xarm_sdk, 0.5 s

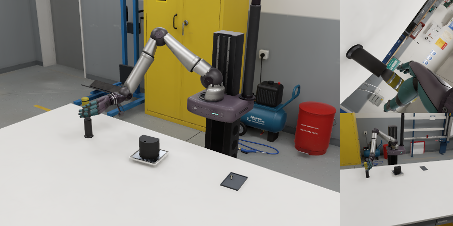R 544 -450 148, 61 -79 -11, 78 62 -9, 96, tips 15 -12 123, 21 106 124, 4 107 125, -12 107 121, -28 104 103. Base. Camera 1727 956 880, -74 -55 -38, -60 80 1
arm.set_servo_cartesian([544.1, -450.3, 147.6, -140.7, 82.0, 167.4])
arm.set_gripper_position(850)
arm.move_thumb(15.1, -12.0, 122.7)
arm.move_index(21.0, 105.9, 124.1)
arm.move_middle(4.4, 106.8, 125.4)
arm.move_ring(-12.4, 106.8, 121.5)
arm.move_little(-27.9, 103.5, 102.7)
base.move(0.0, 0.0, 0.0)

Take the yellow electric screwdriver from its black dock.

arm.set_servo_cartesian([572.2, -486.1, 143.6, -143.2, 82.1, 164.9])
arm.set_gripper_position(849)
arm.move_thumb(15.2, -11.5, 123.1)
arm.move_index(21.3, 105.9, 124.3)
arm.move_middle(4.8, 106.8, 125.4)
arm.move_little(-28.1, 105.1, 102.3)
base.move(0.0, 0.1, 0.0)
